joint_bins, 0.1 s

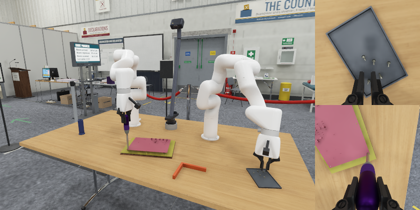R joints 31 10 -2 106 2 64 -58, 513 -73 223, -1 2 -100, 100 -7 -1, 31. L joints -56 16 10 134 24 23 -77, 403 660 45, 26 -4 -97, -13 -99 0, 11. Camera 1371 569 547, -87 -44 -23, -45 89 -1

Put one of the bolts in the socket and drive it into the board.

128 128 128 128 128 128 128 0 128 128 128 128 128 128 128 32
